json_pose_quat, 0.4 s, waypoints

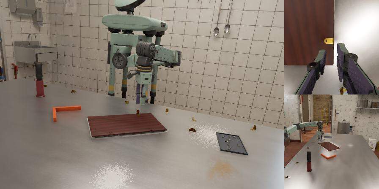R 632 296 82, 0 0 -100, -78 -63 0, 20. Base. Camera 1539 603 403, -91 -31 -29, -34 94 8
{"arm": {"position": [0.632, 0.296, 0.082], "rotation": [0.001, 0.901, -0.433, 0.001], "gripper": 0.020}, "base": [0.000, 0.000, 0.000]}

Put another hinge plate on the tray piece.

{"arm": {"position": [0.571, 0.442, 0.090], "rotation": [-0.001, 0.968, -0.250, 0.003], "gripper": 0.019}}
